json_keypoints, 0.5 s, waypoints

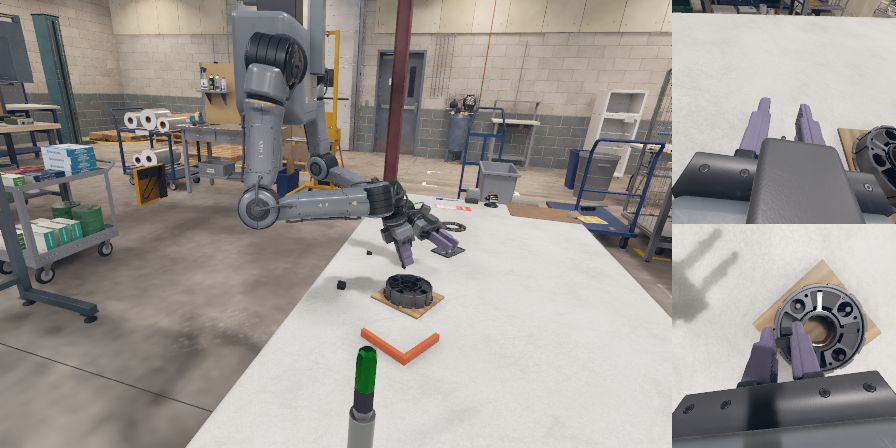R 400 -167 102, 33 14 -93, 37 -93 0, 19. L 546 -53 108, 71 -63 -30, -66 -75 0, 31. Base. Camera 282 -1144 549, -9 94 -34, 99 10 4
{"right": {"points": [360.3, -182.9, 213.7, 392.6, -148.3, 101.7, 407.3, -184.9, 101.6]}, "left": {"points": [460.6, 22.6, 144.4, 529.2, -72.5, 108.1, 563.1, -34.3, 108.3]}, "base": [0.0, 0.0, 0.000]}

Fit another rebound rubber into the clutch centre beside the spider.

{"right": {"points": [358.9, -183.8, 194.5, 392.7, -152.8, 82.5, 404.4, -181.9, 82.4]}, "left": {"points": [460.7, 22.9, 144.4, 529.3, -72.1, 108.1, 563.2, -34.0, 108.3]}, "base": [0.2, 0.0, 0.000]}
